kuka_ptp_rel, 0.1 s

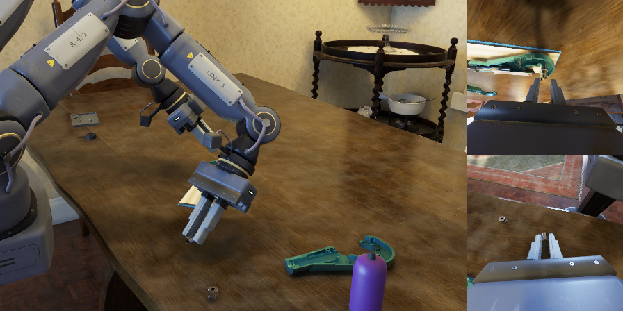R joints -26 69 -61 90 13 80 134, 364 -310 43, -69 -16 -71, -31 95 8, 14. L joints -19 49 -3 101 7 -2 142, 574 -15 72, 52 -40 -76, 66 75 6, 22. Torso joints 455. Base. Camera -16 -1023 511, 50 78 -37, 84 -54 1

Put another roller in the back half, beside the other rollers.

R: PTP_REL {A1 -0.81, A2 -2.43, A3 1.48, A4 0.38, A5 -1.80, A6 -0.57, A7 -5.36}
R: GRIP(0.2)
L: PTP_REL {A1 0.59, A2 -2.54, A3 -0.35, A4 0.32, A5 -3.51, A6 4.85, A7 -4.29}
L: GRIP(39.2)
